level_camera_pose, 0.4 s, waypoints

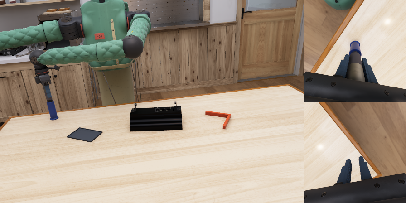R -880 454 1137, 0 100 0, -95 0 31, 20. L -619 485 1330, 1 100 1, 52 0 -85, 31. Base. Camera 635, -3 39 92, 100 8 0
R280614534500600500405500531020 L345621583501600501552500415031 B500500500

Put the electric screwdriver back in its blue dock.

R280614534500600500405500532020 L345622582501600501552500415052 B500499500
